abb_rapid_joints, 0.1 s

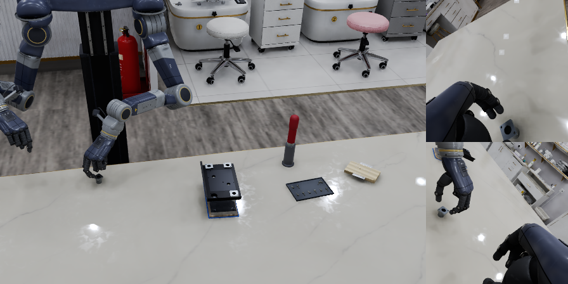R joints 84 24 -59 111 61 -89 -44, 423 -270 163, 14 12 -98, 75 63 18, 17, tips 16 25 124, 16 69 126, 6 44 74, -10 40 66, -22 39 59. L joints 24 33 -72 90 33 -63 -3, 455 -38 56, 0 0 -100, -61 79 0, 39, tips 15 -20 124, 24 -74 125, 7 -74 125, -10 -40 66, -21 -39 60. Torso joints 592. Base. Camera 1896 69 1149, -80 18 -57, 20 98 2
T_ROB_R: MoveAbsJ [83.6,24.4,-58.6,110.8,60.9,-89.5,-43.7], vmax, fine, tool0;
T_ROB_R: g_MoveTo 16.9;
T_ROB_R: Set_thumb [15.6,24.5,124.1];
T_ROB_R: Set_index [15.6,69.2,125.6];
T_ROB_R: Set_middle [5.8,43.6,74.1];
T_ROB_R: Set_ring [-9.7,40.0,66.1];
T_ROB_R: Set_little [-21.6,39.2,59.3];
T_ROB_L: MoveAbsJ [24.4,32.8,-71.7,89.8,32.9,-62.6,-2.5], vmax, fine, tool0;
T_ROB_L: g_MoveTo 39.1;
T_ROB_L: Set_thumb [15.1,-19.5,124.4];
T_ROB_L: Set_index [23.5,-73.6,125.4];
T_ROB_L: Set_middle [6.6,-73.6,125.1];
T_ROB_L: Set_ring [-9.7,-40.1,66.2];
T_ROB_L: Set_little [-21.0,-39.0,59.6];
Set_torso [591.5];
Set_base [0.0,0.0,0.0];

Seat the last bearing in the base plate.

T_ROB_R: g_MoveTo 16.7;
T_ROB_R: Set_thumb [16.0,24.5,124.2];
T_ROB_R: Set_index [15.9,68.7,125.7];
T_ROB_R: Set_middle [5.7,43.7,74.3];
T_ROB_R: Set_ring [-9.7,40.0,65.9];
T_ROB_R: Set_little [-21.6,39.2,59.4];
T_ROB_L: MoveAbsJ [24.5,31.4,-72.2,87.5,32.3,-59.9,-3.9], vmax, fine, tool0;
T_ROB_L: g_MoveTo 38.7;
T_ROB_L: Set_thumb [15.4,-19.9,124.1];
T_ROB_L: Set_index [23.3,-73.8,125.4];
T_ROB_L: Set_middle [6.6,-73.7,125.1];
T_ROB_L: Set_ring [-9.8,-39.9,66.7];
T_ROB_L: Set_little [-20.8,-39.1,60.2];
